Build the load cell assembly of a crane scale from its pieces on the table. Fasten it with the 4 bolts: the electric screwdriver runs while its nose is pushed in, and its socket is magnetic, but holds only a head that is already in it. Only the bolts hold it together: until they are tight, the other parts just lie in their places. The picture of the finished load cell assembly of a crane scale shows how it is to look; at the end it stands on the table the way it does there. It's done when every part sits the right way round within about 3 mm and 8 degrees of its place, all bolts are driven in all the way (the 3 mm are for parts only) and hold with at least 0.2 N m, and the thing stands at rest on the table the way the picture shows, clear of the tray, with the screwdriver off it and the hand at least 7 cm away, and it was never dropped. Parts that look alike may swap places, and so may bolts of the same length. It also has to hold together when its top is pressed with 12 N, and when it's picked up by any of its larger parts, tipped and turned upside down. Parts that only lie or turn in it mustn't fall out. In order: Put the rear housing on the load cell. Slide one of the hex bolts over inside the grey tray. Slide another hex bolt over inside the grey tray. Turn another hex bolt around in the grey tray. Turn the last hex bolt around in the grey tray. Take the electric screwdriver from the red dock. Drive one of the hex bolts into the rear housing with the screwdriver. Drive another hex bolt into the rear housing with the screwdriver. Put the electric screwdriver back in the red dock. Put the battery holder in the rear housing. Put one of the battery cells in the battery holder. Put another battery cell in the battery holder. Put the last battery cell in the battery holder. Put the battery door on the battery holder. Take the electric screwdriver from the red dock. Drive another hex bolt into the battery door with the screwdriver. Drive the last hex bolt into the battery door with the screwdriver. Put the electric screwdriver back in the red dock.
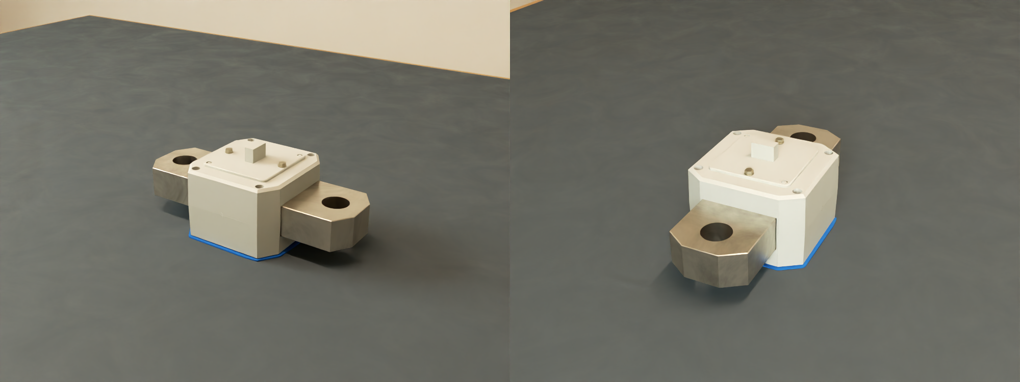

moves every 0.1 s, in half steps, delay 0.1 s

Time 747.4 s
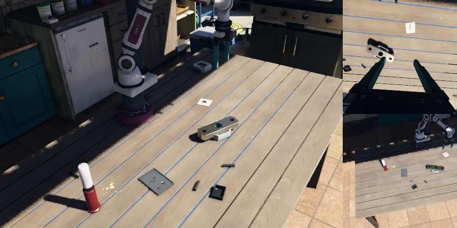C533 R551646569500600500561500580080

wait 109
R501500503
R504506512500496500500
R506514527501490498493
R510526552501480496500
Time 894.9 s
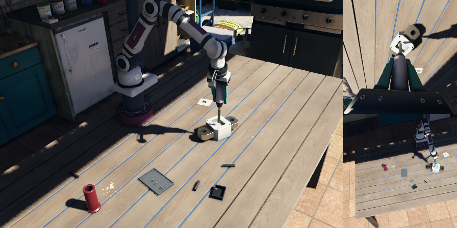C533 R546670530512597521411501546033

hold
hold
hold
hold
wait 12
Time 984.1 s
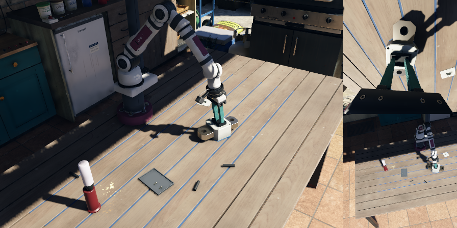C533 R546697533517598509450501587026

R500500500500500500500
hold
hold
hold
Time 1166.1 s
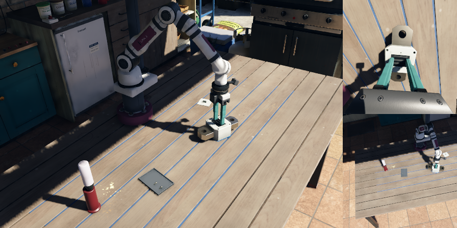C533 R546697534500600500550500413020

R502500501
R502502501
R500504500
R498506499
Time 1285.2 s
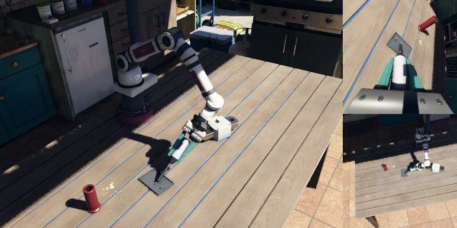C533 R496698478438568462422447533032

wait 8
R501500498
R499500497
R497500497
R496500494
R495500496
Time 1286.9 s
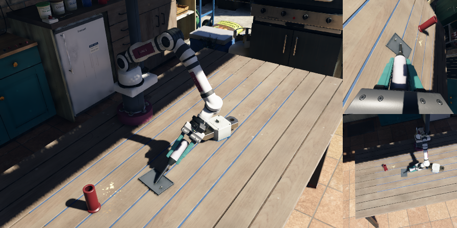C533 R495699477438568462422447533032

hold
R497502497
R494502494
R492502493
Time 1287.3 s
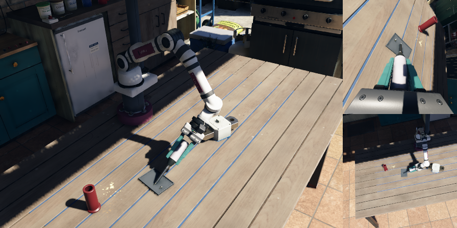C533 R494699476437568461422447534032

R492502493
R492500493
R492500491
R492500493
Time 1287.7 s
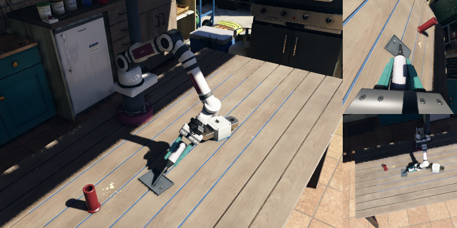C533 R493699474437568461422447534032

R495502496
R496502499
R497502497
R495502496
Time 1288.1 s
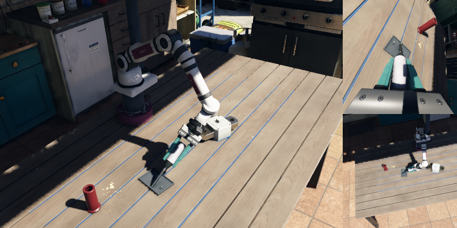C533 R492699473438568461422447533032

R495502496
hold
R497500497
R495500496
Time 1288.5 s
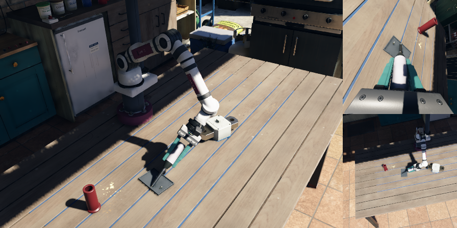C533 R492699473438568462422447533032

R494498498
hold
R496500499
R497498497
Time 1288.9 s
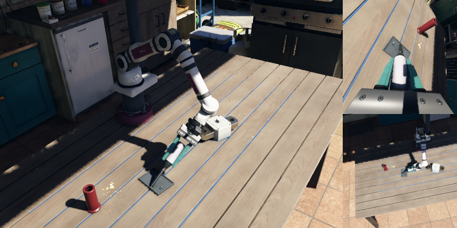C533 R491699473438568461422447533032

hold
R496498499
R498498499
R500498500
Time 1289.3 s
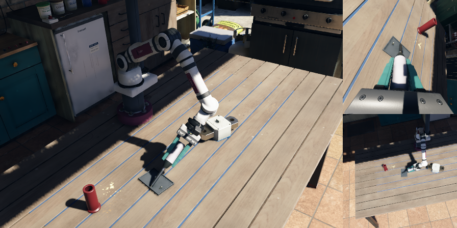C533 R491698473438569462421448533032

R503498503
R508496507
R511496510
R511496510
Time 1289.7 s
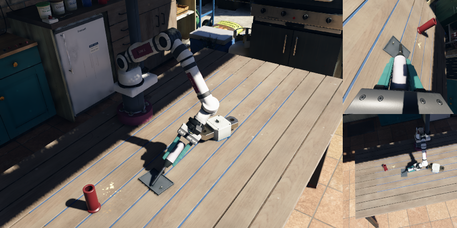C533 R492698474438568462422447533032

R511498510
R510500508
hold
hold
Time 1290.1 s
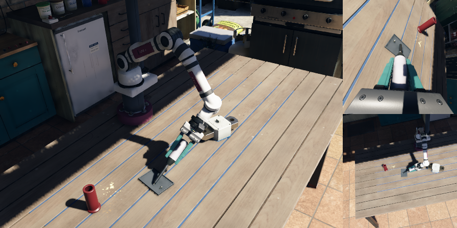C533 R494698476438568462422447533032

hold
hold
hold
hold
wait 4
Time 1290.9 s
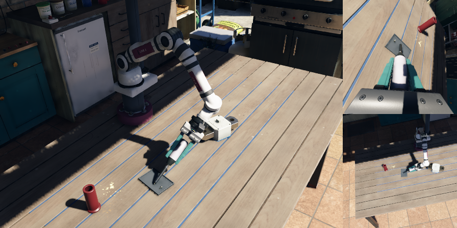C533 R494698476438568462422447533032

hold
hold
hold
hold
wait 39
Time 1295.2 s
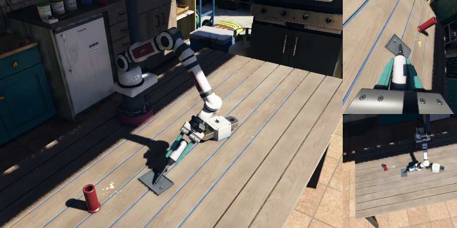C533 R494698476438568462422447533032

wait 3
R501492503
R503478503501500498500
R512468515504504493500
R530464537512508483500
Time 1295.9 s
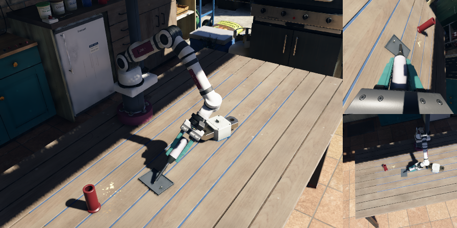C533 R496694477439570463421449533032

R548464558516510476500
R557464569518510472500
R558464572520510471500
R556462567520512471500
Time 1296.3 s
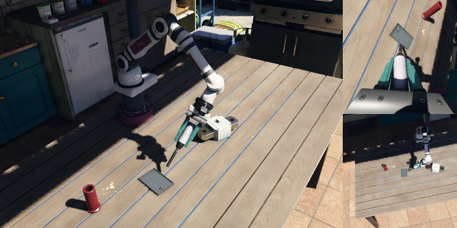C533 R507686491453585477414461533032

R555460564520512471500
R551460568520510471500
R553462568520510471500
R556462567520512471500
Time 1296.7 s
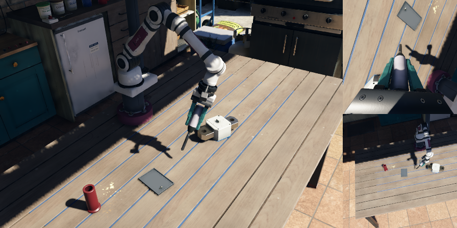C533 R518678506471596493410475536032

R558462566520512471500
R558460566520510471500
R556458565520510471500
R557458563521512469500
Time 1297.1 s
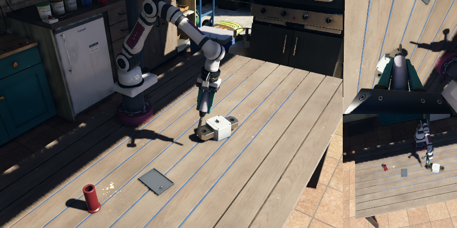C533 R530669520492599509409489541032

R551466557518510472500
R539484549514508477500
R526502536511506485500
R515514518
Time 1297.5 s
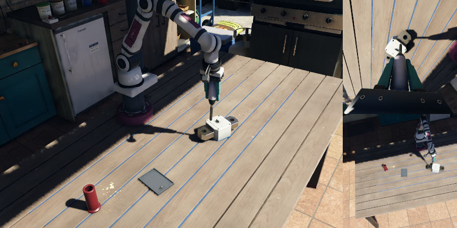C533 R539666530510598520411500546032

R504516506
R501508503
hold
hold
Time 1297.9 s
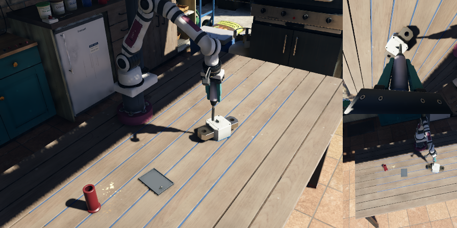C533 R540668531510597520411500546032

hold
hold
hold
hold
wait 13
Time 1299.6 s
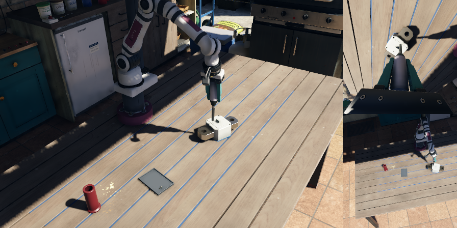C533 R540668531510597520411500546032

hold
hold
hold
hold
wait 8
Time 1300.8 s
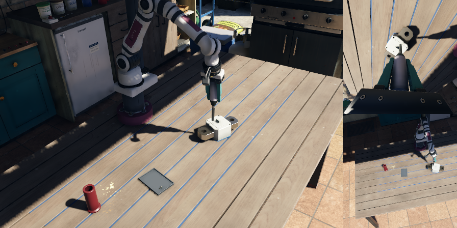C533 R540668531510597520411500546032

hold
hold
hold
hold
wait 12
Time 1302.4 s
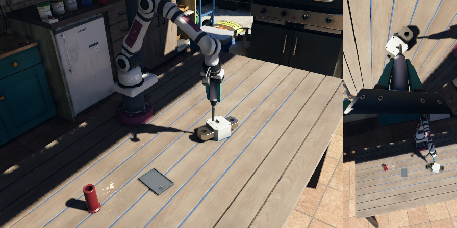C533 R540668531510597520411500546032

hold
hold
hold
hold
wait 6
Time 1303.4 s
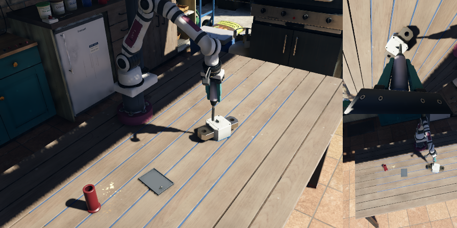C533 R540668531510597520411500546032

hold
hold
hold
hold
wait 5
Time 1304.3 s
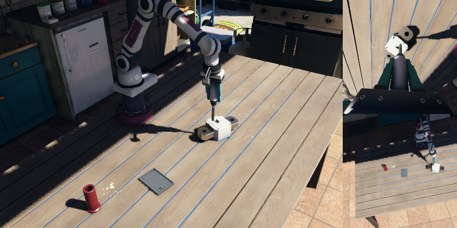C533 R540668531510597520411500546032

hold
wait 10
R502500501
R506504502
R505506504
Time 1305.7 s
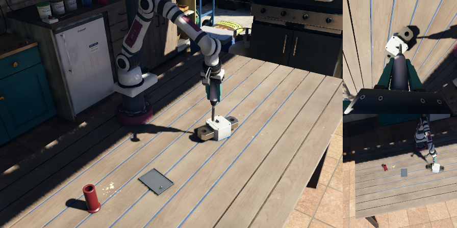C533 R540668531510597520411500546032

R503504503
hold
R500500500
hold
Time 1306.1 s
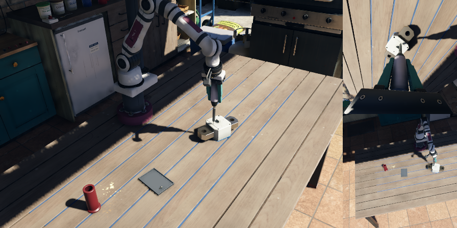C533 R541670532510597520411500546032

hold
hold
hold
hold
hold
hold
hold
hold
hold
hold
hold
hold
R500498500
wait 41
R498498499499500497500
R496500501
hold
R500502500
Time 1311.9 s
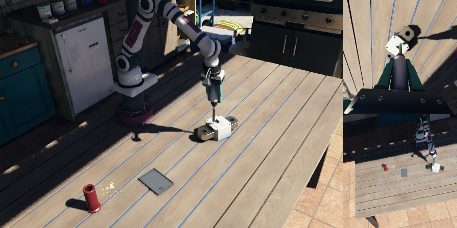C533 R540670532512597520411501546032

R501502498
R499504497
R498504499
R500504500
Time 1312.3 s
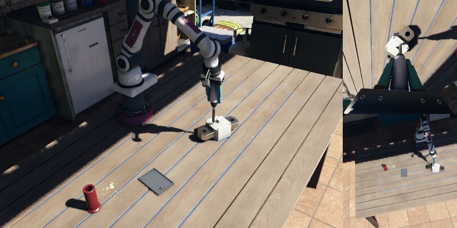C533 R540671532512597520411501546032

R502502501
hold
R500500500
hold
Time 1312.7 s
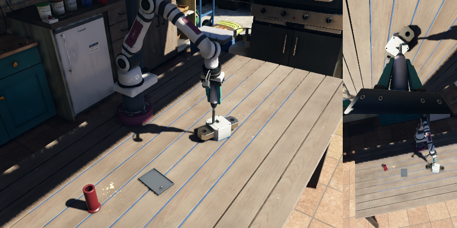C533 R540672532511597520411501546032

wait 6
R500500500
R500506500
R500508500
R500510500
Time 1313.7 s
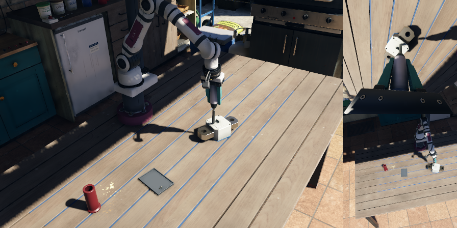C533 R540672532511597520411501546032

hold
hold
hold
hold
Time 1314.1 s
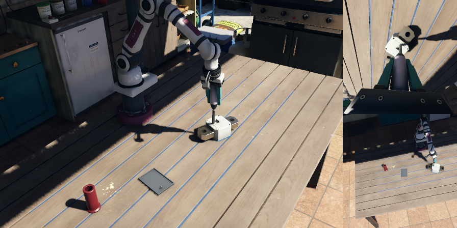C533 R540673532511597520411501546032

R500506500
R500508500
hold
hold
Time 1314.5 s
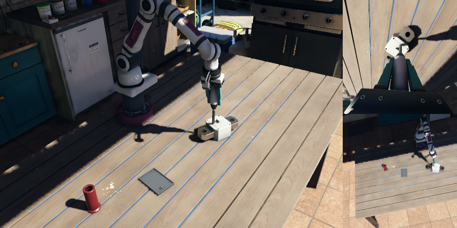C533 R540673532511597520411501546032

hold
hold
R500508500
hold
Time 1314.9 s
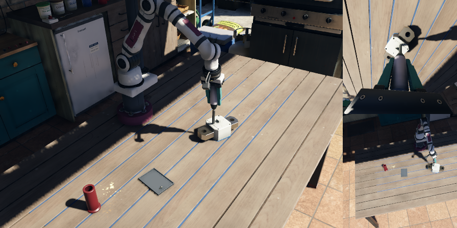C533 R540673532511597520411501546032

hold
hold
hold
hold
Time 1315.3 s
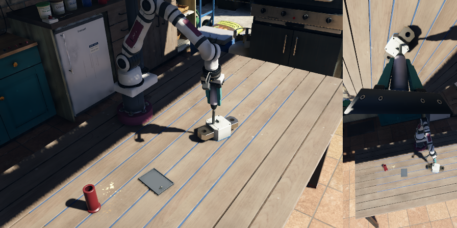C533 R540673532511597520411501546032

R500508500
hold
hold
hold
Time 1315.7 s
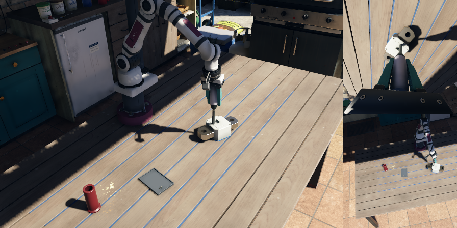C533 R540673532511597520411501546032

hold
R500508500
hold
hold
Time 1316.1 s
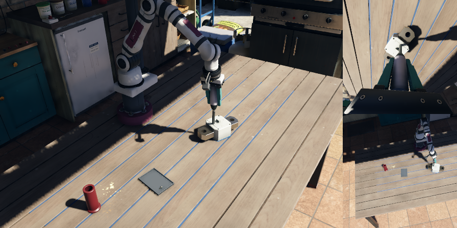C533 R540674532511597520411501546032

hold
hold
R500508500
hold
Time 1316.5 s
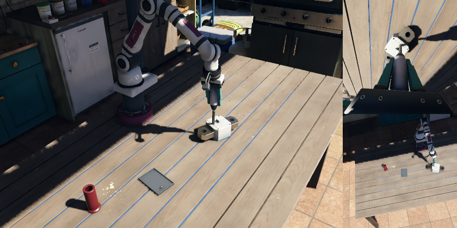C533 R540674532511597520411501546032

hold
hold
R500508500
hold
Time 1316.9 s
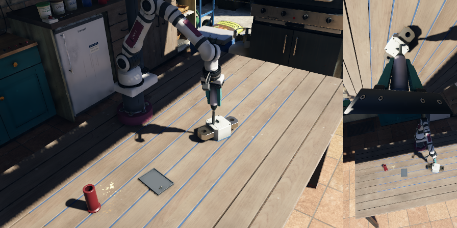C533 R540674532511597520411501546032

hold
hold
R500508500
hold
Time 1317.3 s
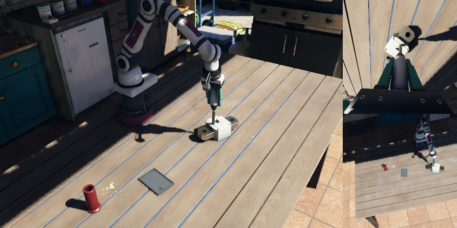C533 R540674532511597520411501545032

hold
hold
hold
hold
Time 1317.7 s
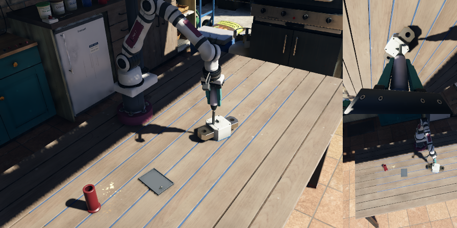C533 R540674532511597520411501546032

hold
hold
hold
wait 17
R500500500
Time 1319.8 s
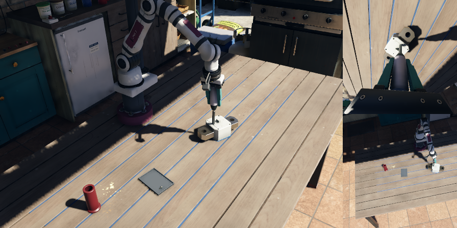C533 R540674532511597520411501546032

R500486500
R492480491495502503500
R485478476489504507500
R476488458484506511500
